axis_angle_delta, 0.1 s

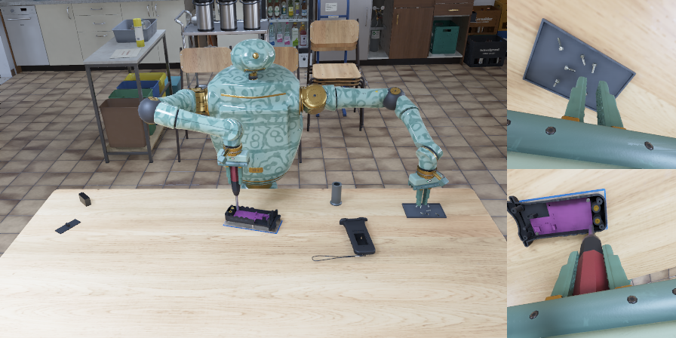R 382 -63 168, -2 1 -100, -14 -99 0, 30. L 353 644 51, 0 0 -100, 28 -96 0, 15. Base. Camera 1936 128 1078, -87 -7 -48, -6 100 -4

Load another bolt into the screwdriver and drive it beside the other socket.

right position: -0.1 -0.1 -0.3; rotation: -0.17 0.99 0.01 0.6; gripper: 0.0
left position: 0.0 0.0 0.0
base: 0.0 0.0 0.0
